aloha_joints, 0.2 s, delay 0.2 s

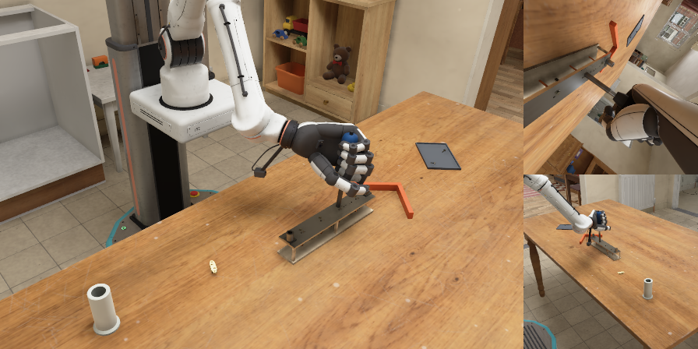R joints 17 32 112 -42 -62 -44, 800 -58 159, 97 -17 -17, 14 97 -18, 0, tips 49 92 145, 29 59 90, 8 56 91, -14 51 84, -32 49 80. Torso joints 448. Base. Camera 1228 -779 717, -60 58 -55, 69 73 1
[0.289, 0.555, 1.948, -0.733, -1.076, -0.769, 0.00, 0.049, 0.092, 0.145, 0.029, 0.059, 0.090, 0.008, 0.056, 0.091, -0.014, 0.051, 0.084, -0.032, 0.049, 0.080, 0.448, 0.000, 0.000, 0.000]

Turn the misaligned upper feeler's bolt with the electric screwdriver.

[0.350, 0.651, 1.773, -1.036, -1.279, -0.520, 0.00, 0.049, 0.093, 0.145, 0.029, 0.060, 0.086, 0.007, 0.067, 0.087, -0.015, 0.061, 0.080, -0.031, 0.056, 0.071, 0.448, 0.000, 0.000, 0.000]
